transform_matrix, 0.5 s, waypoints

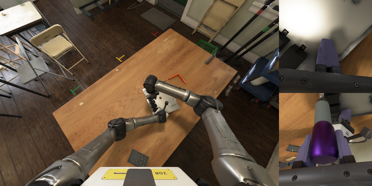R 437 -94 208, -26 -15 -95, 37 -93 5, 36. L 371 -210 28, 41 -29 -87, -58 -82 0, 0. Base. Head 0 69. Camera 216 0 882, 36 0 -93, 0 -100 0
right matrix: 0.893 0.371 -0.255 0.437 0.342 -0.927 -0.153 -0.094 -0.294 0.049 -0.955 0.208; gripper: 0.036
left matrix: 0.708 -0.578 0.406 0.371 -0.502 -0.816 -0.286 -0.210 0.496 -0.002 -0.868 0.028; gripper: 0.000
base: 0.000 0.000 0.000
head: 0.002 1.200

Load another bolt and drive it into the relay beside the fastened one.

right matrix: 0.895 0.371 -0.246 0.437 0.343 -0.927 -0.153 -0.094 -0.285 0.053 -0.957 0.207; gripper: 0.027
left matrix: 0.708 -0.578 0.406 0.371 -0.502 -0.816 -0.286 -0.210 0.496 -0.001 -0.868 0.028
